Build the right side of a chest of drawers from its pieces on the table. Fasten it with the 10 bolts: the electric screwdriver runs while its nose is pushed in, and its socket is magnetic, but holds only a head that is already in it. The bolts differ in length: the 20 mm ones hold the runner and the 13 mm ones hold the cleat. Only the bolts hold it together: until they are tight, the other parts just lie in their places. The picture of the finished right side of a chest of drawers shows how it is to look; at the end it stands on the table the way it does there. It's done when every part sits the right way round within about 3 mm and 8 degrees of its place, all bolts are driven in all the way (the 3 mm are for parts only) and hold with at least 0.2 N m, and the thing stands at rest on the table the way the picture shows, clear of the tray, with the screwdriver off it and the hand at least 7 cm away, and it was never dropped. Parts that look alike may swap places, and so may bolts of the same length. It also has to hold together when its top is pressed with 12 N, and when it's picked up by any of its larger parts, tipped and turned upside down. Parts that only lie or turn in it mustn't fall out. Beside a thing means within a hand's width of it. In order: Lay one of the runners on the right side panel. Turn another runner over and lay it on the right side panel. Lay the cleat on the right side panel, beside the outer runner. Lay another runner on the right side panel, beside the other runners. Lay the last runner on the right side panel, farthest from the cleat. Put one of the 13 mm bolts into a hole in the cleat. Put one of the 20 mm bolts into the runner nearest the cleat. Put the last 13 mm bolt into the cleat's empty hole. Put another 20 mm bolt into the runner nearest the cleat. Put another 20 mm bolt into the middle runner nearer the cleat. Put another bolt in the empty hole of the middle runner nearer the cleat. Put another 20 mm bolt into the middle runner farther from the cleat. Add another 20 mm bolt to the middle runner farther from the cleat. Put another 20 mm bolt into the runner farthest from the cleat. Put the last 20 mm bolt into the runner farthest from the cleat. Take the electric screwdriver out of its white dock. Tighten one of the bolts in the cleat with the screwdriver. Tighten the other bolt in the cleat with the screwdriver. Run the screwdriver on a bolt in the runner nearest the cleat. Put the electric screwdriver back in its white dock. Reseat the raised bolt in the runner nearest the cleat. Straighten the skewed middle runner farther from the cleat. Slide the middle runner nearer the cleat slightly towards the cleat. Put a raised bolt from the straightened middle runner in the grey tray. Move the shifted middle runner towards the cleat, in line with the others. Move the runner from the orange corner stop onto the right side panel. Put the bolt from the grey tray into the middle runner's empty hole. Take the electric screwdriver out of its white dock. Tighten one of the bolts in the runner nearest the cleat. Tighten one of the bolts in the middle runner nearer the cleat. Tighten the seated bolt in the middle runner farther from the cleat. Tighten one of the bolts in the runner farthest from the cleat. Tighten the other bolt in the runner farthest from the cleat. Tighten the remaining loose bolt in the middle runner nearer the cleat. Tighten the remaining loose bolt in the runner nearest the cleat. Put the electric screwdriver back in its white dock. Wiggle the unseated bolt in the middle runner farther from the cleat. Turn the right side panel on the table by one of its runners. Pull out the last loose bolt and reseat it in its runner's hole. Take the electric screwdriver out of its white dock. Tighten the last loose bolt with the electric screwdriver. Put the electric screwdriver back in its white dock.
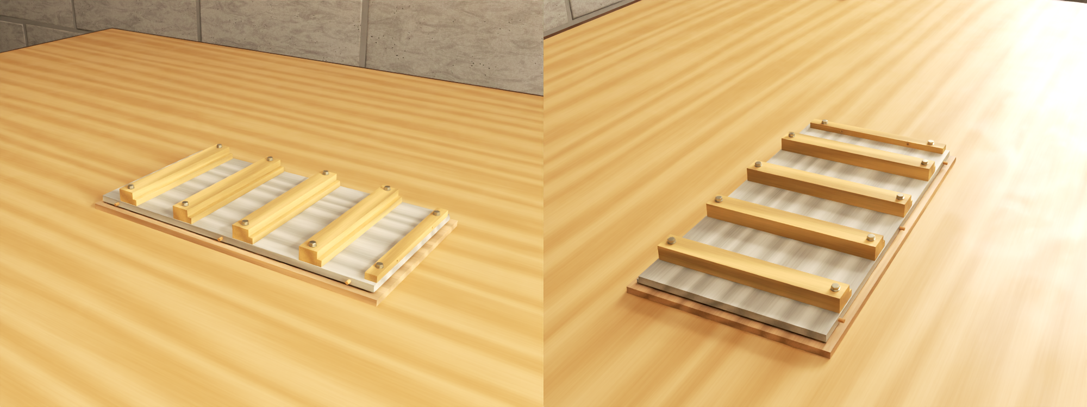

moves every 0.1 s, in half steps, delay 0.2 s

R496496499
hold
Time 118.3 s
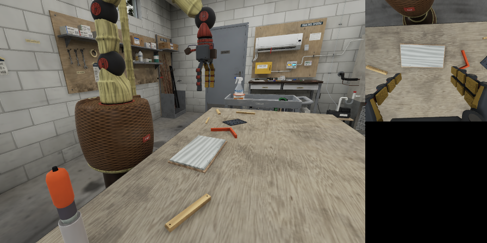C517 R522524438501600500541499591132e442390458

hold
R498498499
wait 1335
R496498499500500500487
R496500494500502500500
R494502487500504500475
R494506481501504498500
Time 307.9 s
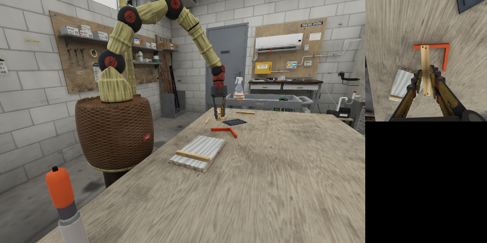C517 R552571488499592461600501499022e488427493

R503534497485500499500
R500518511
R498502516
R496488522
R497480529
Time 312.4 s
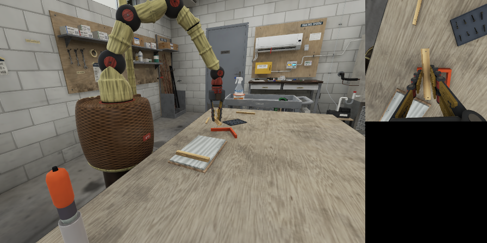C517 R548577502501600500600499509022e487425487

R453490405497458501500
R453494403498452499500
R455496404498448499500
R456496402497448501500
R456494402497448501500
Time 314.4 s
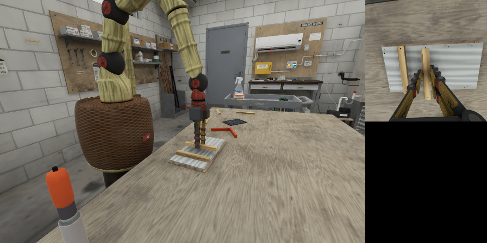C517 R514586428502600500548499588022e475420442

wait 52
R496500500
R494504500
R491508501
R489512502
R488512504
R490510503498500499500
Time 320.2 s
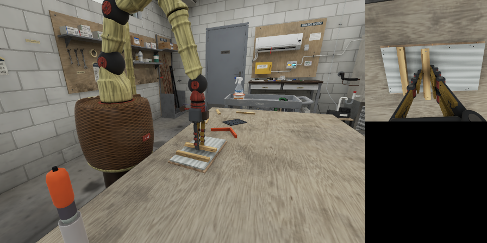C517 R514587428502600500548499588022e476421442

R494506500
R496504500
hold
hold
hold
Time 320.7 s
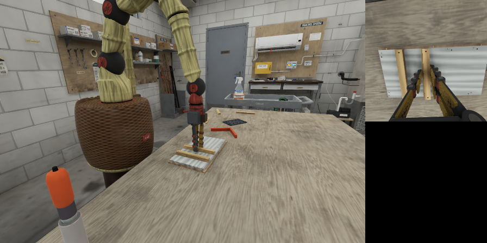C517 R512590429502600499548500588022e477423442

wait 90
R496498499500500500512
hold
hold
hold
hold
hold
hold
R499492502
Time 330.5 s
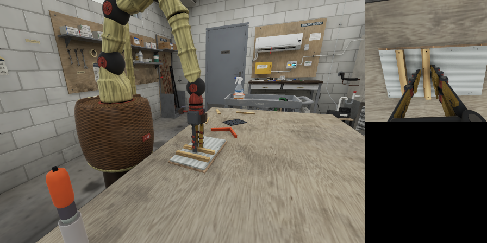C517 R512590429502600499548500588034e477423442

R499484502
R499472502
R501460503
R506452513500502500500
R511450528500504500500
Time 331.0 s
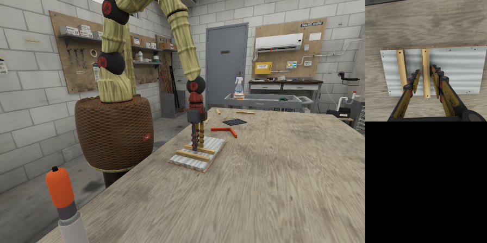C517 R512587429501600499548500588034e476420443

R518458549500508500500
R525466569502510501500
R531474582502512501500
R535476588502514501500
R535480593503518499500
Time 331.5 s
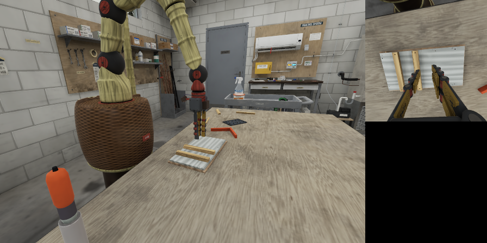C517 R516577440501600499552500585034e471413451

R533482594503524499500
R530486595503530499500
R530490595503536499500
R534494596503540499500
R536494597503544499500
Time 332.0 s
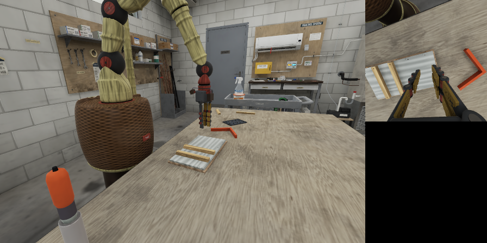C517 R526572467501600499570500571034e474412469

R536496595503546499500
R538498596503546499500
R538498596503546499500
R536500595503546499500
R533500594503546499500
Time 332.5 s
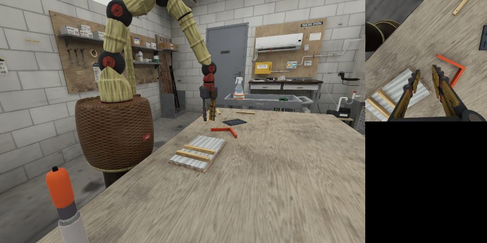C517 R536571490501600498591500542034e477415480

R533498594503546499500
R532496596503542499500
R534498596503536499500
R536498597503530499500
R536500595503526499500
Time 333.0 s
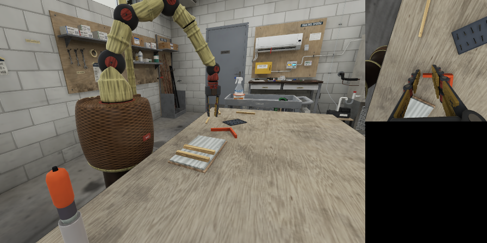C517 R545572516500600499600500501034e482421493

R536502595501520498500
R535506595501516498500
R531504587503512499500
R526498572503510499500
R517496551503508499500
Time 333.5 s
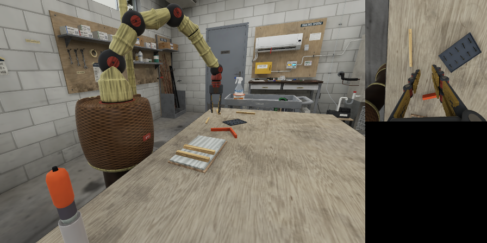C517 R557574545500600498597499477034e488434509

R509496533503506499500
R502498516
hold
hold
hold
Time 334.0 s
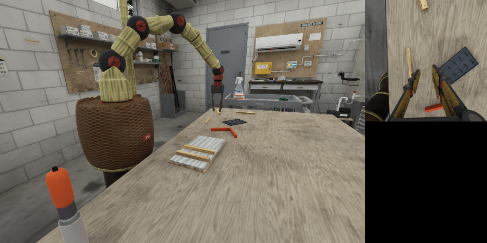C517 R560574555500600499596500472034e489438513

hold
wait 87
R496496499500500500503
R494498500500500500503
R487502501500500500496
R475510503
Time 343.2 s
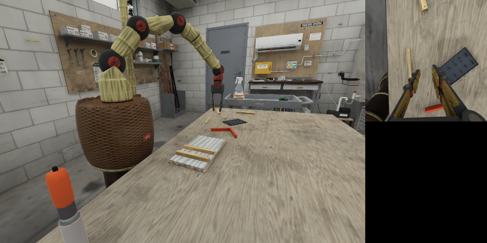C517 R560574555500600500596500472034e489438513

R464518505500500500494
R453526510
R448532512
R450536513
R456538509
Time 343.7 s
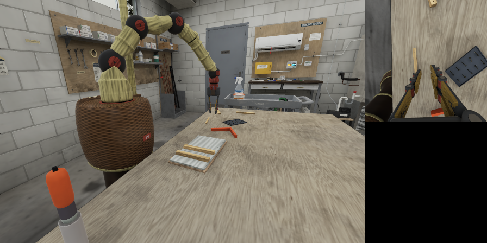C517 R552579557500600499596500472028e487437515

R466538504
R480536501
R489530500
R496522500
R497512501
